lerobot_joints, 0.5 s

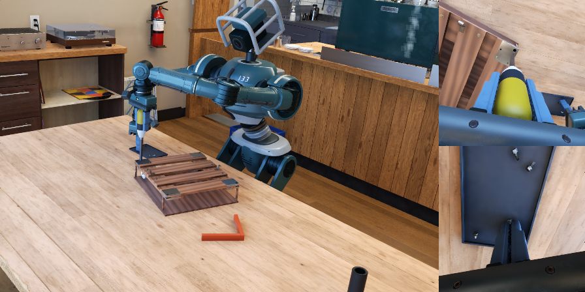R joints 64 62 -78 116 -106 86 -63, 391 -264 15, 0 -1 -100, 89 45 0, 2. L joints 99 -2 -86 51 -85 99 -125, 541 -29 213, -1 0 -100, 1 -100 0, 35. Torso joints 305. Base. Camera 1506 1363 803, -65 -66 -36, -73 68 8
{"right_j1.pos": 63.8, "right_j2.pos": 61.7, "right_j3.pos": -77.8, "right_j4.pos": 116.2, "right_j5.pos": -105.9, "right_j6.pos": 85.8, "right_j7.pos": -62.8, "right_grip.pos": 2, "left_j1.pos": 99.5, "left_j2.pos": -2.0, "left_j3.pos": -85.6, "left_j4.pos": 51.2, "left_j5.pos": -84.7, "left_j6.pos": 99.5, "left_j7.pos": -125.1, "left_grip.pos": 32, "t1.pos": 305.2, "forward.pos": 0.0, "left.pos": 0.0, "turn_left.pos": 0.0}

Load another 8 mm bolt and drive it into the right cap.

{"right_j1.pos": 64.6, "right_j2.pos": 62.0, "right_j3.pos": -77.1, "right_j4.pos": 116.7, "right_j5.pos": -104.8, "right_j6.pos": 86.5, "right_j7.pos": -62.9, "right_grip.pos": 0, "left_j1.pos": 99.0, "left_j2.pos": -2.1, "left_j3.pos": -85.9, "left_j4.pos": 51.2, "left_j5.pos": -84.8, "left_j6.pos": 99.2, "left_j7.pos": -125.2, "left_grip.pos": 0, "t1.pos": 304.8, "forward.pos": 0.1, "left.pos": 0.0, "turn_left.pos": 0.0}
